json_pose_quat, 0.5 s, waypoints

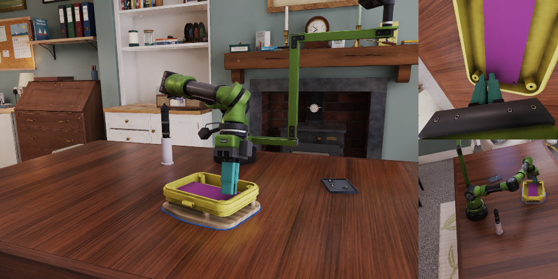R 511 154 73, 30 2 -95, -95 10 -30, 8. Camera 1210 401 343, -90 -38 -20, -38 92 -2
{"arm": {"position": [0.511, 0.154, 0.073], "rotation": [0.118, -0.665, 0.731, -0.097], "gripper": 0.008}}

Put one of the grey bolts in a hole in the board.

{"arm": {"position": [0.513, 0.155, 0.071], "rotation": [0.120, -0.665, 0.731, -0.095], "gripper": 0.006}}
